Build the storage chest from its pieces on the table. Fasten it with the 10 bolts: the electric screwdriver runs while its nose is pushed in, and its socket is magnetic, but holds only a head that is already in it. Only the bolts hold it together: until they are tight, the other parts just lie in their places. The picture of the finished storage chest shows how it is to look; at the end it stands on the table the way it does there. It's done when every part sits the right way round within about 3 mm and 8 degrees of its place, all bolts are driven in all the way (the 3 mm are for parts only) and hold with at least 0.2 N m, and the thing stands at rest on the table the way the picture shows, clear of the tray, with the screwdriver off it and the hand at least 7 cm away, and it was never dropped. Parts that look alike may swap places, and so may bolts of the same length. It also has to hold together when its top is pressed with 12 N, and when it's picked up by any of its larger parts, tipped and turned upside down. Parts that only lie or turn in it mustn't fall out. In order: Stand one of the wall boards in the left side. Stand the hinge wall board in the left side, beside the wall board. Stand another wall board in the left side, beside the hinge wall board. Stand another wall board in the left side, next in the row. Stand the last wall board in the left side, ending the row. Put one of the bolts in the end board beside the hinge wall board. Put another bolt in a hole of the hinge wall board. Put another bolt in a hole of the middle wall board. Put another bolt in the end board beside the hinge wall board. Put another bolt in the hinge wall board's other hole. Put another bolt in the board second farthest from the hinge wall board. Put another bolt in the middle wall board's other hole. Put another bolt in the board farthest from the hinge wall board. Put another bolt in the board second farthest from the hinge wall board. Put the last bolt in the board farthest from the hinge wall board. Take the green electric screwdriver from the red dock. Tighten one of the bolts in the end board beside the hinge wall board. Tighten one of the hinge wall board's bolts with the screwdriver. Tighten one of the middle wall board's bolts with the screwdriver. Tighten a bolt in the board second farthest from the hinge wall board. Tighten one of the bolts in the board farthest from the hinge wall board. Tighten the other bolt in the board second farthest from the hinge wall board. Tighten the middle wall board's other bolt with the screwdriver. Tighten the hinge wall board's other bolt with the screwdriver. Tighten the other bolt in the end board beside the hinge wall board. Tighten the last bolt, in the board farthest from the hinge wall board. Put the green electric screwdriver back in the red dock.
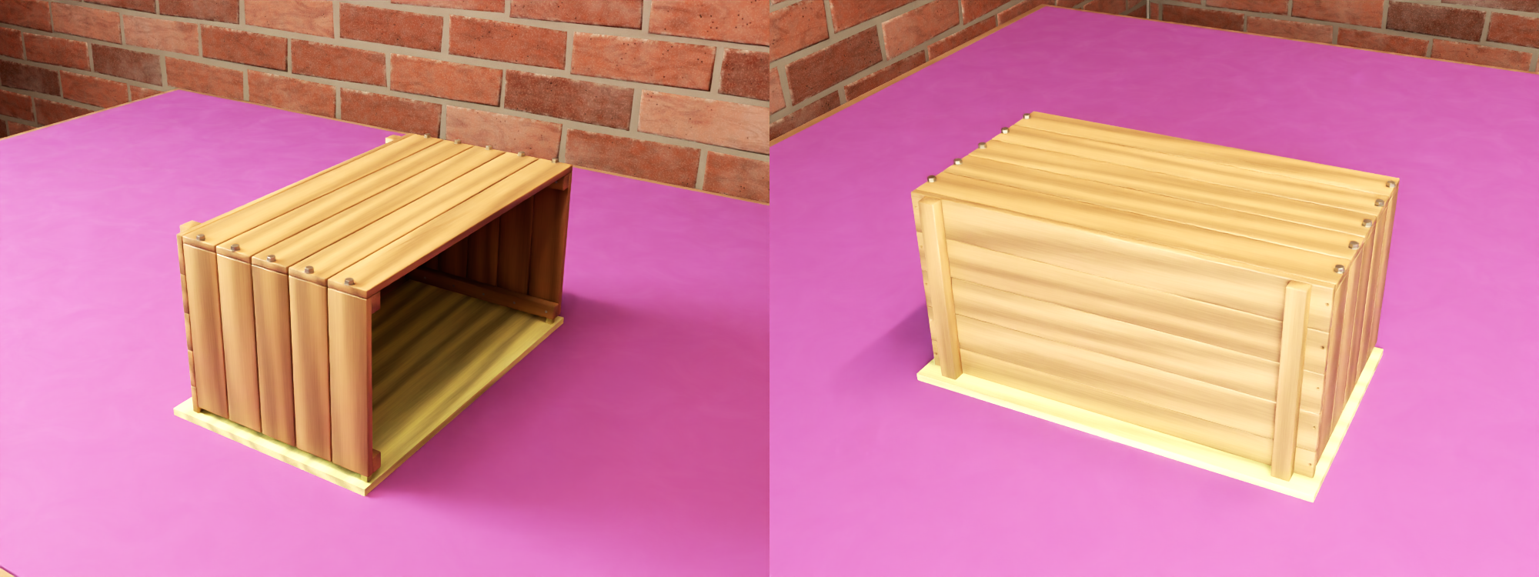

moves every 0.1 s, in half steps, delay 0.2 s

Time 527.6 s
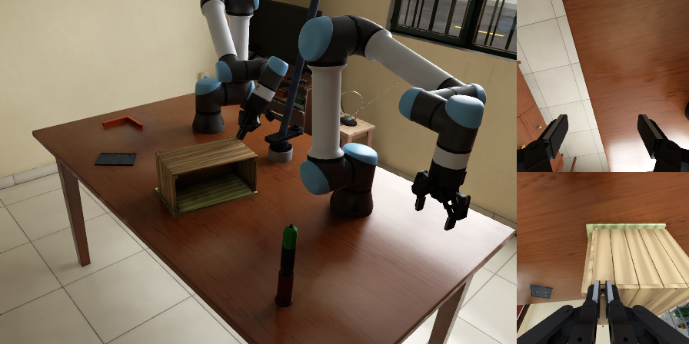C529 R489678628456586473551499414006 L613657475500600501450499586084

hold
hold
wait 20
R500500500500500500507
hold
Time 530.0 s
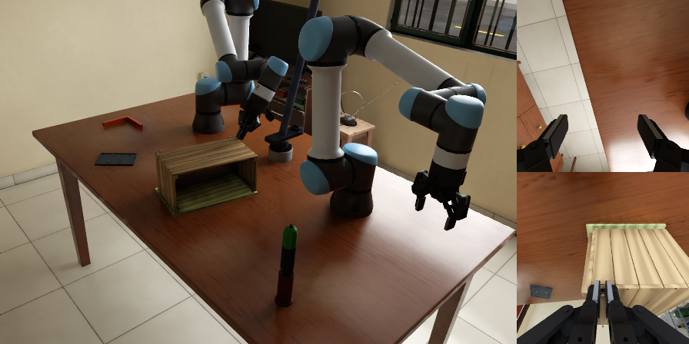C529 R489678628457586473551499414006 L613657475500600501450499586084

hold
hold
hold
hold
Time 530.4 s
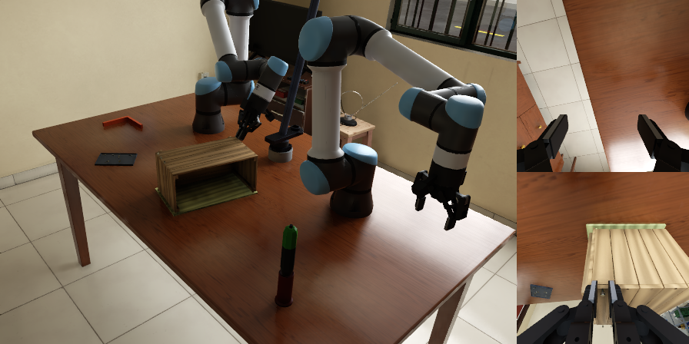C529 R489678628457586473551499414014 L613657475500600501450499586084

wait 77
R498496501
R498486501
R494474501502498499504
R482464501505498497500
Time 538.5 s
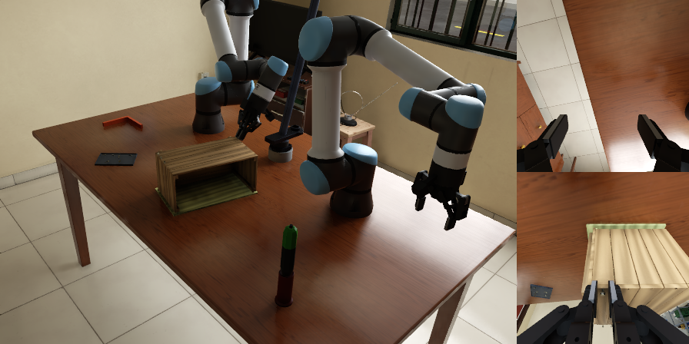C529 R489677628457586473551499414014 L613657475500600501450499586084

R457468505510494492500
R426486511518488488500
R403498514525486484500
R395500512528486480500
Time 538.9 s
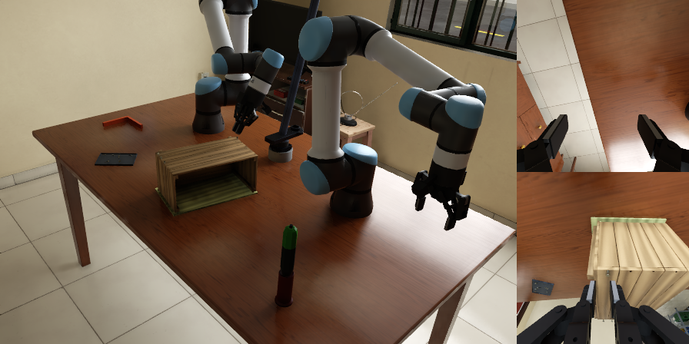C529 R482671629461589477554501416018 L613657475500600501450499586084

R397498511528484480504
R398498510527484483500
R397500508527484483500
R397500508527484483500
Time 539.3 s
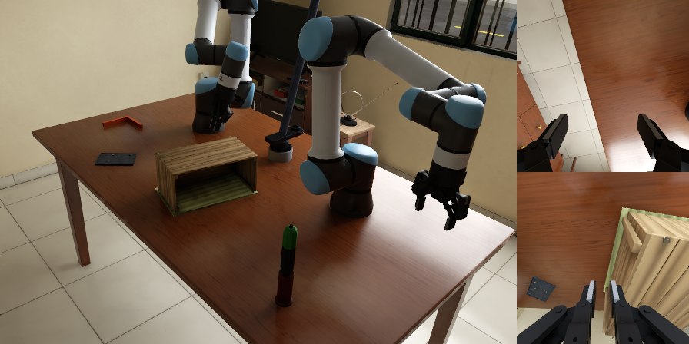C529 R462671631475596490563508423022 L613657475500600501450499586084

R393502508529484482500
R396502509530484484500
R394504510528484485500
R394506510527484483500
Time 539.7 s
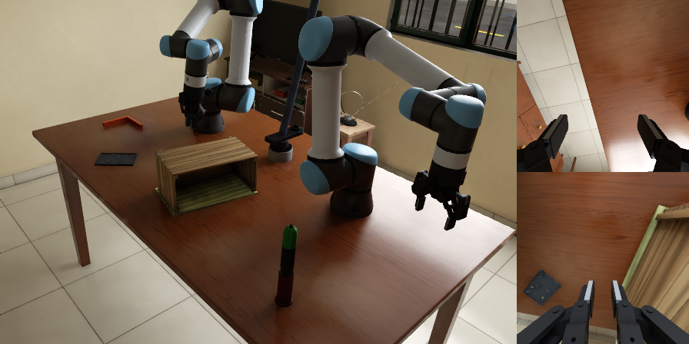C529 R437671633491599510575513435022 L613657475500600501450499586084

R394510510529484482505
R392512511530484484500
R395516512530484484500
R398528513530482484500
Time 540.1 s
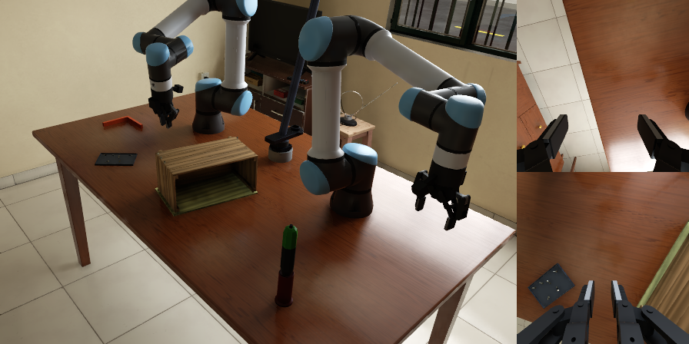C529 R416672636502596527583513446022 L613657475500600501450499586084

R401544511532482483497
R412558510532482483500
R421570506531482481500
R428578505529482482500
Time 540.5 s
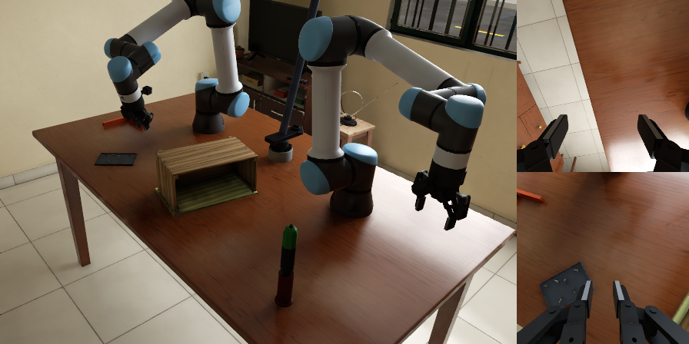C529 R392679639511586550592510462024 L613657475500600501450499586084

R435584506528482485500
R439582506526484486500
R450574505523486488500
R467562502516490491500
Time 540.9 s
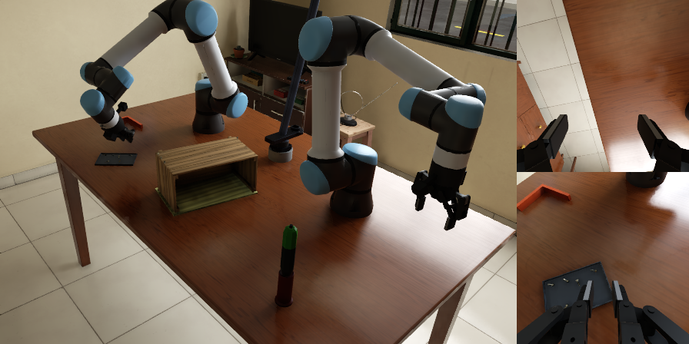C529 R378694640515574566596504474024 L613657475500600501450499586084

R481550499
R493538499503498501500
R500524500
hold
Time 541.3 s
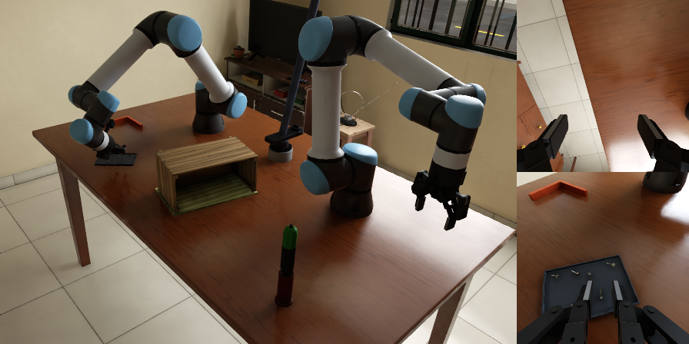C529 R370708641515564575598499481024 L613657475500600501450499586084

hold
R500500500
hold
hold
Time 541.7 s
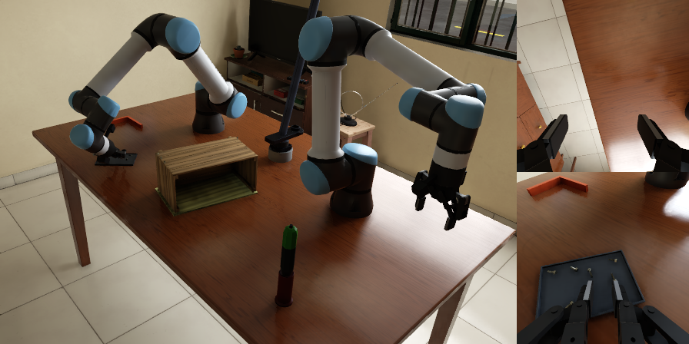C529 R370711641514564576598500481024 L613657475500600501450499586084

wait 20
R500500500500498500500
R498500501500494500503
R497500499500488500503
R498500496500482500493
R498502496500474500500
